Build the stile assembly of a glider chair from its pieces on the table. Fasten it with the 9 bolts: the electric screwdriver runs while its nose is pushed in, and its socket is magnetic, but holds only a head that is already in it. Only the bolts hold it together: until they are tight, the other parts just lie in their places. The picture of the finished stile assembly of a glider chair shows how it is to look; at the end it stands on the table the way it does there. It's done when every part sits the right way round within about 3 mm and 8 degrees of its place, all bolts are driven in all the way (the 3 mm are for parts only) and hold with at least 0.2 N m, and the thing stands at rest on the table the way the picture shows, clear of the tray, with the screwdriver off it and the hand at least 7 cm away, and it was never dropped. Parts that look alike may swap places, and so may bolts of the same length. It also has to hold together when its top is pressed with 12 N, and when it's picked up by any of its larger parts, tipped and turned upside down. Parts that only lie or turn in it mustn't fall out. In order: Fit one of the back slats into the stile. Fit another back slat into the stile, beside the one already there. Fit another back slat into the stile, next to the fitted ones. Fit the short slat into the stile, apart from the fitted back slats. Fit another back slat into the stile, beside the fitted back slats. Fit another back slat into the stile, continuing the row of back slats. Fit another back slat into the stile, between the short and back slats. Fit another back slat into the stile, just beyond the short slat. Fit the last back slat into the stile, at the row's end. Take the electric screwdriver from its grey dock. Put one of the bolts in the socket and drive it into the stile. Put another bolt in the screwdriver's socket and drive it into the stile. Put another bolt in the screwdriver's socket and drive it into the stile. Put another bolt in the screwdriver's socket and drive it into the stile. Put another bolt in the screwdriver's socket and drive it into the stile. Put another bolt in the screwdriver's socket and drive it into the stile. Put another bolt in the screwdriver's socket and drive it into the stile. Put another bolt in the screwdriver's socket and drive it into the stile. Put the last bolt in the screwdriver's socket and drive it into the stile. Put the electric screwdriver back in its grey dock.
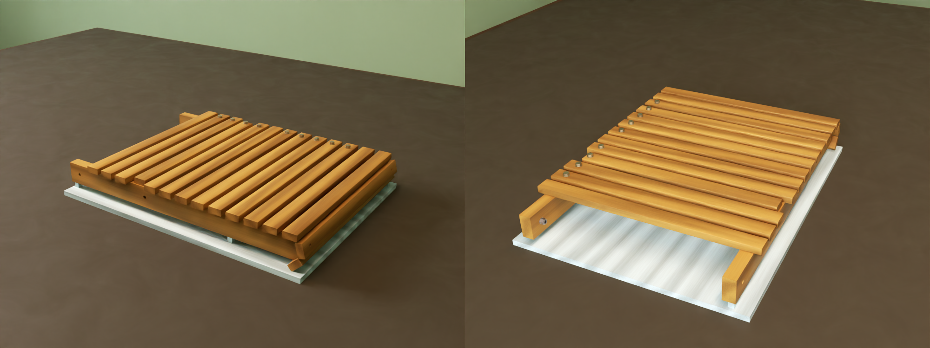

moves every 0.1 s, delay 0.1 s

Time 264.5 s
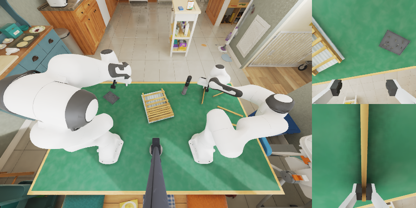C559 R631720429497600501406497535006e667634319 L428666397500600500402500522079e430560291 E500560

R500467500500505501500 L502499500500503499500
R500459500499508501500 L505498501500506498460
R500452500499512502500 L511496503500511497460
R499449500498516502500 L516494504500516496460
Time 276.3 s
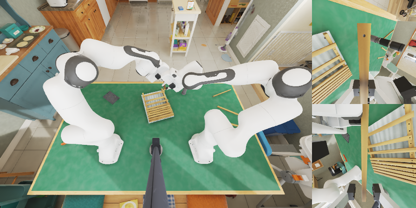C559 R517663386428569491569571487030e642588328 L518666412570571487572431510015e418574339 E500560

hold
R502498500
R505495500
R510490501 L500500499501501500500
R515485502500500499540e513503484 L499501498502502501500
R523481504500500497540 L498504494505504503500
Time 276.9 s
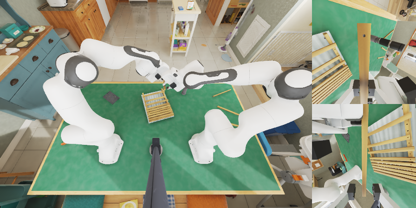C559 R519661386428569492569571487030e644588325 L518666412570571487572431510015e418574339 E500560

R530478505501500494540 L498506490508507505500
R536477507501499489532 L497509485512512507500
R541478509502499483500 L496511483514515509500
R546479510502500479500e490480467 L495514480515517510500
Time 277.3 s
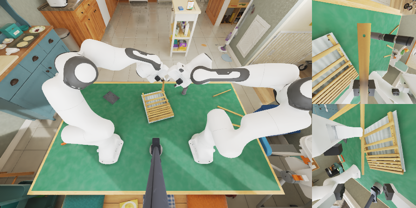C559 R529653387433574493574566488069e648586313 L517668409565575488575434497015e419572337 E500560

R548481510502500476500 L495515479515518510500
R550485511502500474500e482480477 L495516478514519511500
R551489511503499473500 L495517479514520511500
R549492511502500475500e480483486 L495519478513520511500
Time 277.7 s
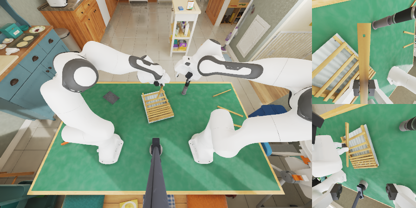C559 R551644392463593496593537490079e643577300 L515675400548587491578452459015e423570332 E500560

R543495509502500477500 L494521478511520512500
R533498507502500482500 L495521478510521512500
R522499505501500488500 L495522479509522512500
R512500503500500493500e495497501 L494523479508522512500
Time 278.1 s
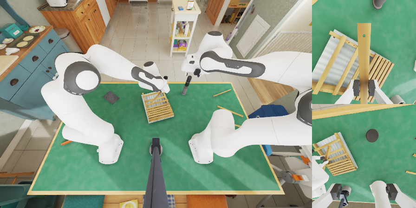C559 R568641396491600499599509491079e635572295 L513683392533594494569472433015e426569330 E500560

L494525479507522512500
L495525480506520511500
L495525482505518511500
L496525486503514508500
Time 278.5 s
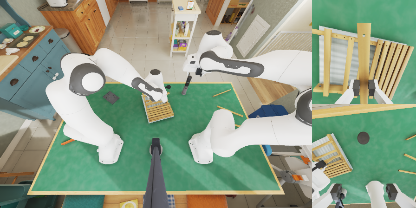C559 R573641397500600500600500491079e634571295 L510694382513599498543493410015e431570330 E500560

L498525490502510506500
L499522495501505503500
L500519498
L500514500500500500500
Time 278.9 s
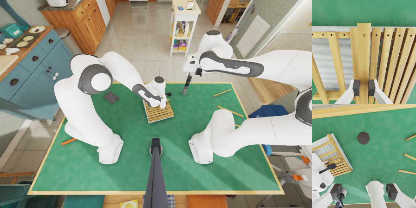C559 R572641397500600500600500491079e634571295 L509704377503600501529500404015e435574334 E500560

L500510500
L500505500
hold
hold
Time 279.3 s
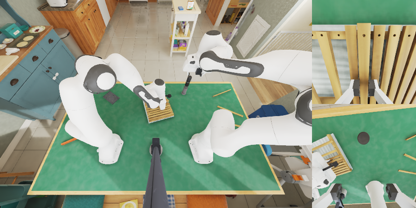C559 R573641397500600500600500491079e634571295 L509709377503600501528500404015e437577337 E500560

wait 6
L500501499
L500503499
L500504498499501500500
L500504499
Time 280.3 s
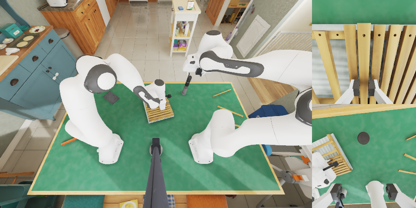C559 R573641397500600500600500491079e634571295 L509710377503600501528500404015e437577337 E500560

L500503500
L500502500
hold
L500501500
hold
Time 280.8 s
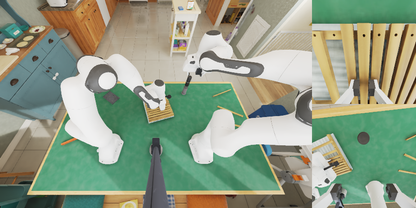C559 R573641397500600500600500491079e634571295 L509711377503600500527499404015e437578338 E500560

hold
hold
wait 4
L500500500500500500514
L500500500500500500509
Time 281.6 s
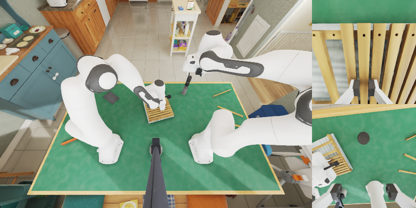C559 R573641397500600500600500491079e634571295 L509711377503600500527499404015e437578338 E500560

hold
hold
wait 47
R503498502501501499500
R506496505501503499500e493495496
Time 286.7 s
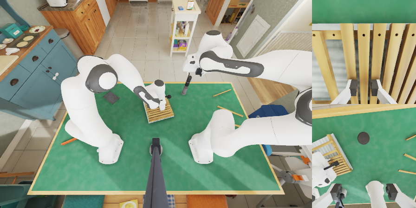C559 R573641397500600500600500491079e634571295 L509711377503600500527499404024e437578338 E500560

R510493508502505499500e487492493
R513492511503506498500e482490492
R517491514503508497500e478488492
R519491516503509496500e473487494
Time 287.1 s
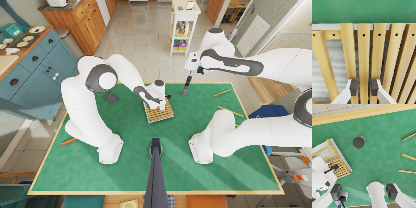C559 R576639400502600503599499485079e629568293 L509711377503600500527499404024e437578338 E500560

R522491519504510496500e469487496
R525493521504511496500e465487499
R527496523503512495500e462488504
R529501524503512495500e461490511
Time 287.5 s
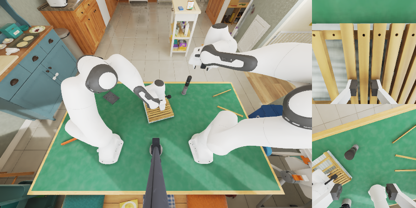C559 R586635408508599507595495470079e616562291 L509711377503600500527499404024e437578338 E500560

R531506526502512495500e462492517
R534512527501513496500e465496525
R536520527500513497500
R540528526500512497500
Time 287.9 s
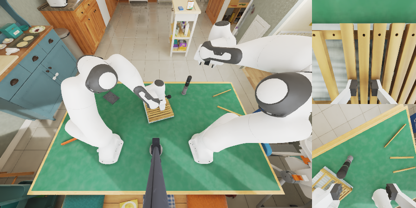C559 R599637419516599507587490453079e600559299 L509711377503600500527499404024e437578338 E500560

R543536524499512498500
R546543521498513500500e487511545
R548548518498513502500
R552556515498514504500e510519548
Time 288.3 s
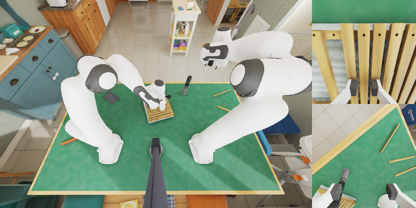C559 R614649428519598502578487439079e592562315 L509711377503600500528499404024e437578338 E500560

R553562508498513505500 L500500500
R547555504500512506500e523522536
R544556499499513507500e528523532
R542554496500513507500e531524527
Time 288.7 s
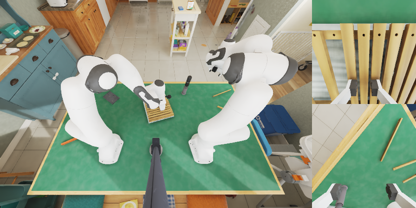C559 R637675433511599495565489425079e598570335 L509711377503600500527499404024e437578338 E500560

R537550494501511507500 L500500500
R533545492501510507500e529522516
R527540491501510506500
R523533491501509505500e526517507
